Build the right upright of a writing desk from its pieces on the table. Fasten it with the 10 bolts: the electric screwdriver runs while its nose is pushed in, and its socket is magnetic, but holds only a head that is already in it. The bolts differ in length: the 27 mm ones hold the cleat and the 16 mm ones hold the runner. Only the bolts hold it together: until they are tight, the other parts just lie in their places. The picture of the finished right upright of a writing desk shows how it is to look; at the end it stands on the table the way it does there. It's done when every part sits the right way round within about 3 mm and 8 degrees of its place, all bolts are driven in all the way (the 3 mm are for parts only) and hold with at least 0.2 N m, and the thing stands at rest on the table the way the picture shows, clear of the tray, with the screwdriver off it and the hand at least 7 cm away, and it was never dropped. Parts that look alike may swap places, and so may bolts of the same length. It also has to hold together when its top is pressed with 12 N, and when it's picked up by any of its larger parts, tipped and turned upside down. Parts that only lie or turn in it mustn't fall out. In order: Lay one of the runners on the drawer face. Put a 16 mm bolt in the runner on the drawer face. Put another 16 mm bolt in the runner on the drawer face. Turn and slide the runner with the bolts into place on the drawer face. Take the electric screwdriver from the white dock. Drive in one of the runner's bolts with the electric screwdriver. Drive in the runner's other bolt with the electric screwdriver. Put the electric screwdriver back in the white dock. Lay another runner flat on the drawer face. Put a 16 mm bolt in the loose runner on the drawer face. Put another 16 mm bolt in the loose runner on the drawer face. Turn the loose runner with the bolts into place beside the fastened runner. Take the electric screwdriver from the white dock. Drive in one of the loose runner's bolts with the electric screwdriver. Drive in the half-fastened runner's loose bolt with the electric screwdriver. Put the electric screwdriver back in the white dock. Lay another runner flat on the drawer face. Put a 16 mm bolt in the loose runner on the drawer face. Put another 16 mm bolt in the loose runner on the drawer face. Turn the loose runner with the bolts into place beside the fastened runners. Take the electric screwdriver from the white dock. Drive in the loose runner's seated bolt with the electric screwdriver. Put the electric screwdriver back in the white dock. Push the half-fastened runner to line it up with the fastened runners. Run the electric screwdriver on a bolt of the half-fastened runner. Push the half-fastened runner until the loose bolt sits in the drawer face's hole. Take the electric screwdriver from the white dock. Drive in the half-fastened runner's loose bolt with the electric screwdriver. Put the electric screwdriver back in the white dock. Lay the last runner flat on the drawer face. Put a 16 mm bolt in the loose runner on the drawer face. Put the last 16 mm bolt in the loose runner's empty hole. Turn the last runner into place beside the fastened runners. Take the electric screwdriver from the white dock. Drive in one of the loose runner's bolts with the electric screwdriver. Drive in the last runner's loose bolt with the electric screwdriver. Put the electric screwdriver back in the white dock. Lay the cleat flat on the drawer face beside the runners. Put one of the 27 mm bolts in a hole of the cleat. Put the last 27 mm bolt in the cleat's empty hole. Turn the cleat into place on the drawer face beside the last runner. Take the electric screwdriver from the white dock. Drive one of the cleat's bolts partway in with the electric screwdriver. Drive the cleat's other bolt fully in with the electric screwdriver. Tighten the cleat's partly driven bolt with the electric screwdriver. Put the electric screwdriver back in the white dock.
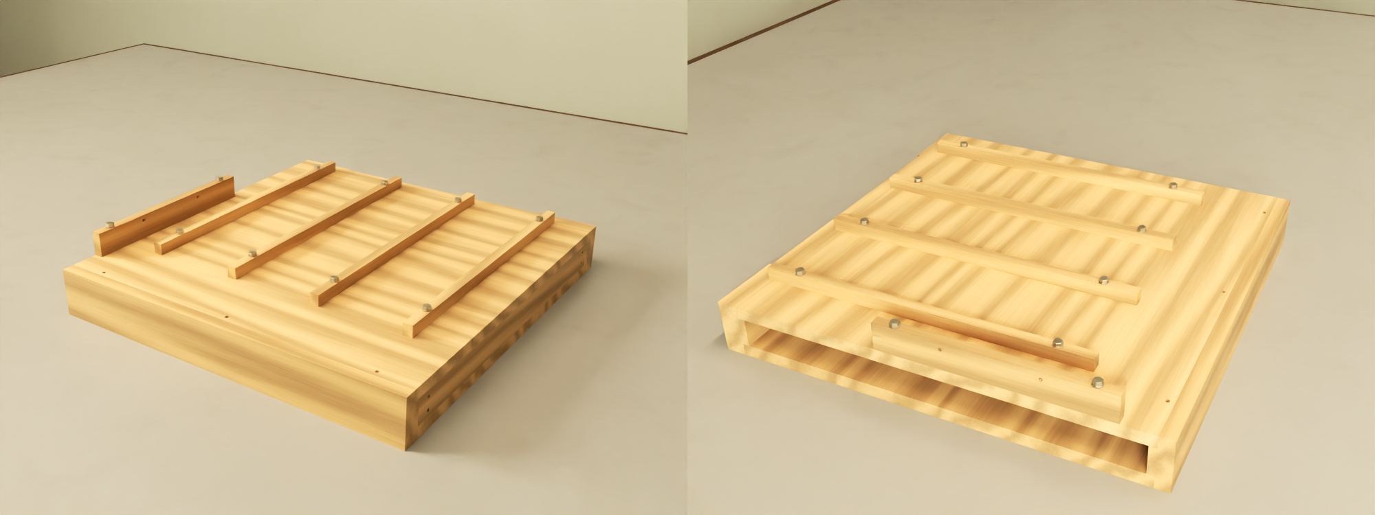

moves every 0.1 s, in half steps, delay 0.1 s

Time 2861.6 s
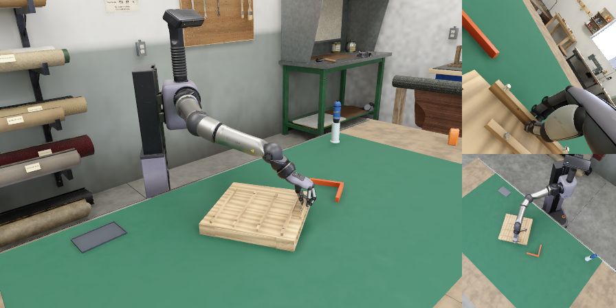C522 R557651516508600498591492458002t513532605i520546606m505547605r492535552e469592561

Ri500502500r500499502
Ri500501500r500499503
Rt500498500i500502500m500502500
hold
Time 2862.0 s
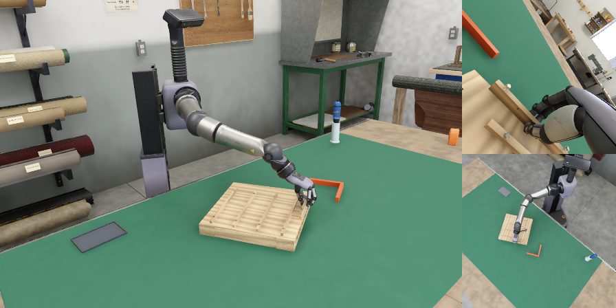C522 R557651516508600498591492458006t513530605i520549606m505549605r492534554e469592561

Rr500500501
hold
Rt500497500i500503500m500503500
hold
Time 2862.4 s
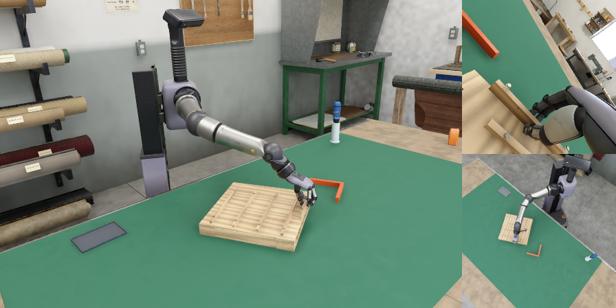C522 R557651516508600498591492458010t512528605i520550606m505550605r492534555e469592561

hold
hold
hold
hold
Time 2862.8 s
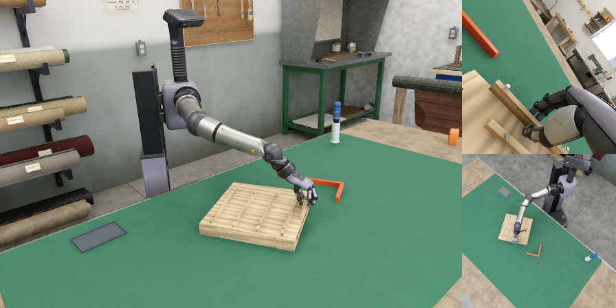C522 R557651516508600498591492458015t512525605i520553606m505553605r492534555e469592561

hold
hold
hold
hold
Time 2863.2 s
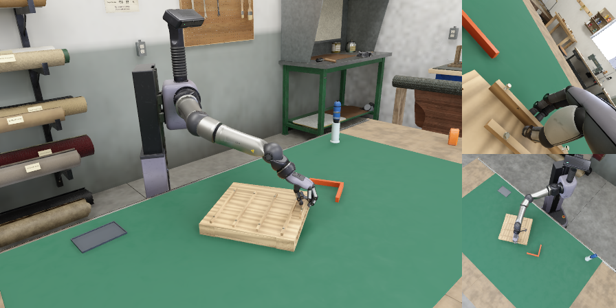C522 R557651516508600498591492458015t512525605i520553606m505553605r492534555e469592561

hold
hold
hold
R499496503
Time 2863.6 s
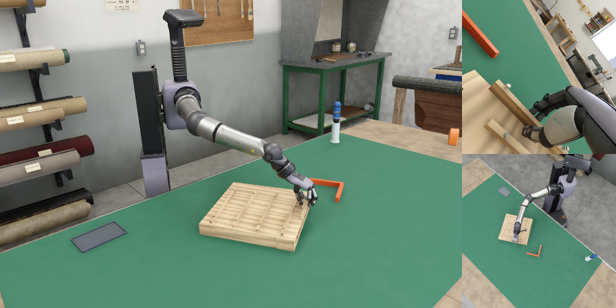C522 R557651516508600498591492458015t512525605i520553606m505553605r492534555e469592561

R499486503
R499476503
R497468503
R497468503
